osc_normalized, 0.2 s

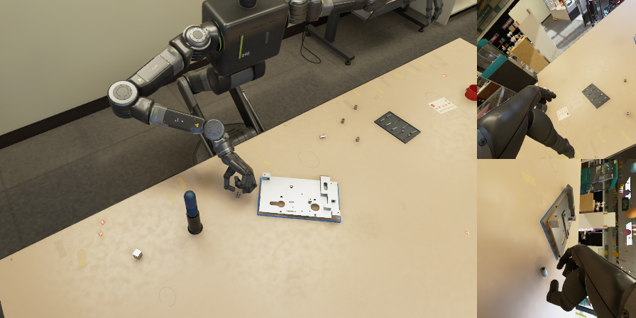R 526 -347 30, 47 -48 -74, 71 70 0, 12, tips 17 28 106, 17 66 107, 6 44 74, -10 40 66, -21 39 59. L 415 468 368, 0 0 -100, -100 0 0, 96, tips 15 12 123, 21 -106 124, 4 -106 125, -13 -107 122, -28 -104 102. Base. Camera 1122 -729 1057, -54 35 -77, 54 84 0

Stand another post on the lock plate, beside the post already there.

[-0.003, 0.001, 0.008, 0.167, 0.154, -0.011, 0.74, 0.000, 0.000, 0.000, 0.000, 0.000, 0.000, 0.000, 0.000, 0.000, 0.000, 0.000, 0.000, 0.000, 0.000, 0.000, 0.000, 0.000, 0.000, 0.000, 0.000, 0.000, -1.00, 0.000, 0.000, 0.000, 0.000, 0.000, 0.000, 0.000, 0.000, 0.000, 0.000, 0.000, 0.000, 0.000, 0.000, 0.000, 0.000, 0.000, 0.000]
